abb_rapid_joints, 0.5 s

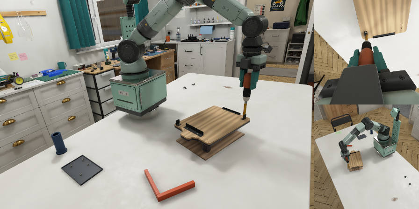R joints -20 45 -22 82 19 56 102, 558 41 241, 0 1 -100, -95 30 0, 34. Camera 717 -763 517, -57 71 -41, 80 59 -8
MoveAbsJ [-20.5,45.0,-21.7,82.2,18.7,56.4,101.7], vmax, fine, tool0;
g_MoveTo 34.3;

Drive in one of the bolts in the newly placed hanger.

MoveAbsJ [-20.5,45.6,-21.6,82.4,18.8,55.7,101.7], vmax, fine, tool0;
g_MoveTo 24.4;
